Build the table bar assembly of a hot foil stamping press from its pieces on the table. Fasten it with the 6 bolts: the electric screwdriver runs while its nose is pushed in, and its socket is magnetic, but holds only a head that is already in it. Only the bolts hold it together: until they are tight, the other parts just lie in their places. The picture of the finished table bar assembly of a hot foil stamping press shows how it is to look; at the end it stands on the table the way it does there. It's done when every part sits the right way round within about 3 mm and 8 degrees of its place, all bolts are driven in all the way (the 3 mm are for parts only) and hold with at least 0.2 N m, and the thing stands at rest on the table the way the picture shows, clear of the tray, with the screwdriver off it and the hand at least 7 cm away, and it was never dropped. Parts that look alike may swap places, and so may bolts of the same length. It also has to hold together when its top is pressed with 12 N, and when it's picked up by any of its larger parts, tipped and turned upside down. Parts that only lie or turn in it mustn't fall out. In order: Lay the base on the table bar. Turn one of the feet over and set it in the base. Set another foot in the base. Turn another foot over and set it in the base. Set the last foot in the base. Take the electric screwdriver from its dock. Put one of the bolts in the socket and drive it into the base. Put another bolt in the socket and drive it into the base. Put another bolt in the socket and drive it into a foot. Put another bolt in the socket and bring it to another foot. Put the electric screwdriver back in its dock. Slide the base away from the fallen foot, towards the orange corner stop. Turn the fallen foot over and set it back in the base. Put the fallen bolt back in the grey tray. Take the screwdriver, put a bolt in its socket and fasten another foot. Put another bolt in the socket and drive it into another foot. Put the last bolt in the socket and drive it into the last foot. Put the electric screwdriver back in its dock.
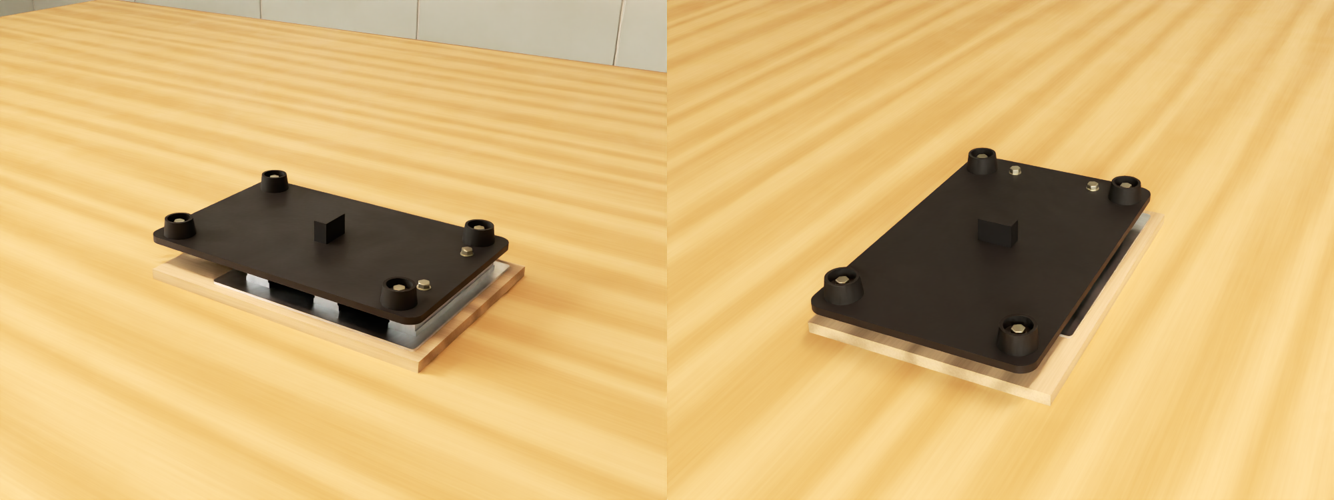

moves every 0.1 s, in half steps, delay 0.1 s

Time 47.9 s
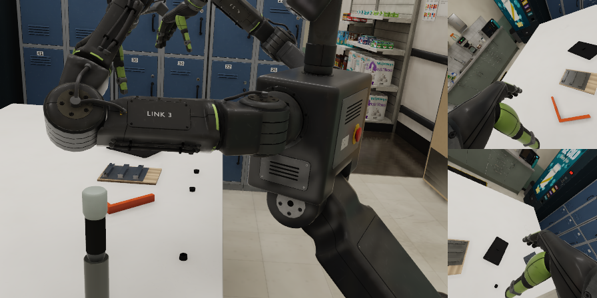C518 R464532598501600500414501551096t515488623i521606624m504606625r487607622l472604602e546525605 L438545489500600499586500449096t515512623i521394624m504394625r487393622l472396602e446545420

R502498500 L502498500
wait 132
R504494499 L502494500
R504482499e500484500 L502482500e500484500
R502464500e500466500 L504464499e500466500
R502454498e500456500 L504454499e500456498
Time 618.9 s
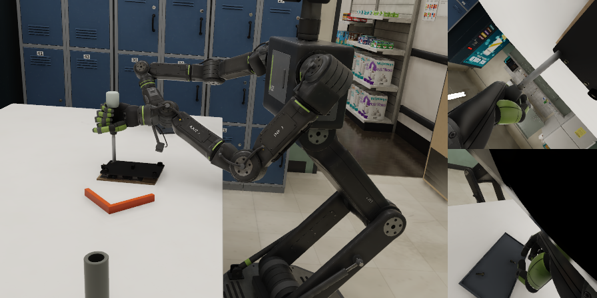C518 R445615682515599507545500411000t517536606i519558608m506544574r490540566l479539560e496564694 L412588556426504433567488426000t535434601i520461567m505463567r490467563l478469561e526603536

hold
Lt500498499
L504508497r499489490
L502508498
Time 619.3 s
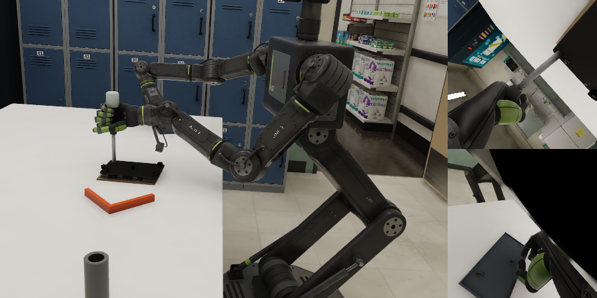C518 R445615682515599507545500411000t517536606i519558608m506544574r490540566l479539560e496564694 L412588556426504433567488426000t535434601i520461567m505463567r490467563l478469561e526603536

L500508498l499490488
hold
Lt499498499
Lr500489490
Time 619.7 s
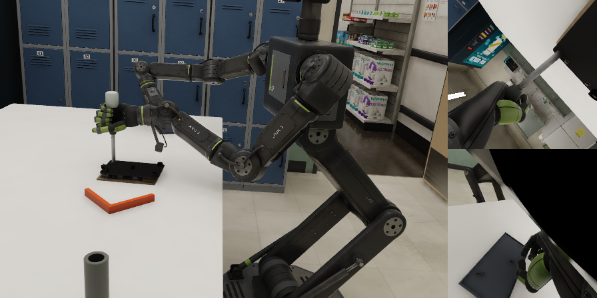C518 R445615682516599507545500411000t517536606i519558608m506544574r490540566l479539560e496564694 L412588556426504433567488426000t535434601i520461567m505463567r490467563l478469561e526603536

hold
L502510498l500490488
hold
hold
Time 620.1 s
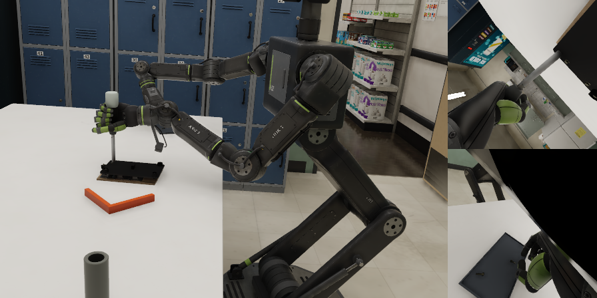C518 R445615682515599507545500411000t517536606i519558608m506544574r490540566l479539560e496564694 L412588556426504433567488426000t535435602i520461567m505463567r491467563l478469561e526603536

L504508499
hold
hold
hold
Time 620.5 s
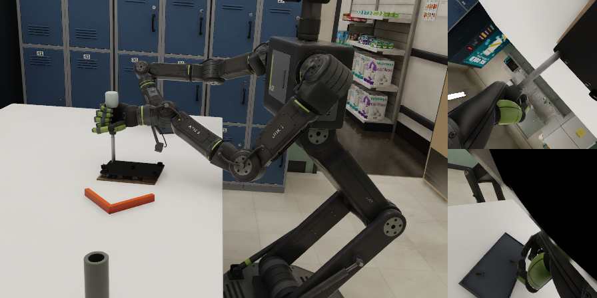C518 R445615682516599507545500411000t517536606i519558608m506544574r490540566l479539560e496564694 L412588556426504433567488426000t535435602i520461567m505463567r491467563l478469561e526603536

hold
hold
Lr499489491
hold
